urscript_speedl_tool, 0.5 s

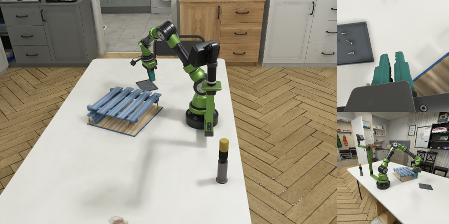R -123 861 1794, 13 99 7, 48 0 -88, 10. Camera 971, -2 52 85, 100 3 0

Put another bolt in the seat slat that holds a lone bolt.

speedl(in_tool([0.020, -0.050, 0.020, -0.21, 0.15, 1.07]), a=5)
rq_move(228)
